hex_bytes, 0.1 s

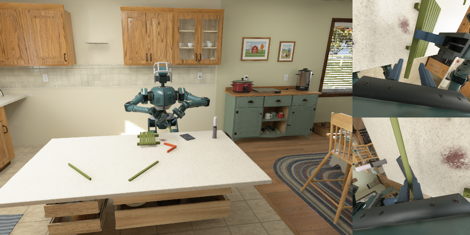R -75 671 1978, 69 71 11, -70 70 -11, 10. L -48 639 2056, -70 71 -11, -70 -71 -11, 42. Base. Camera 1568, 0 29 96, 100 0 0

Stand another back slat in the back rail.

800800800800800800FFF7FA80484C8008008009F0800800800
